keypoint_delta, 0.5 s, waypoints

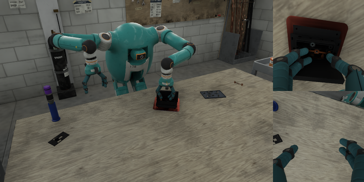R -248 480 951, 0 100 0, 74 0 67, 99, tips 0 -59 145, 12 58 147, -12 58 147. L 167 610 1047, 1 100 8, -99 0 12, 37, tips 0 27 145, 12 -32 147, -12 -23 145. Base. Camera 664, -1 47 88, 100 3 0

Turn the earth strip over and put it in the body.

R500500500497500497504500503t500500500i500500500m500500500 L500500500495500500505500499t500503501i500503500m500494502
